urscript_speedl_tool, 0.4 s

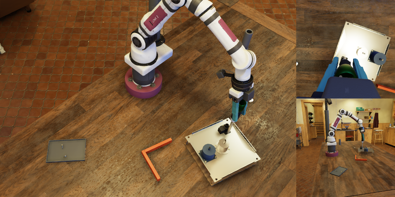R 343 931 643, 15 97 -18, -76 0 -65, 34. Camera 1880, 1 79 61, 100 -2 0

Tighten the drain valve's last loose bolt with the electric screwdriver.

speedl(in_tool([0.011, 0.002, -0.038, 0.00, 0.00, 0.00]), a=5)
rq_move(180)
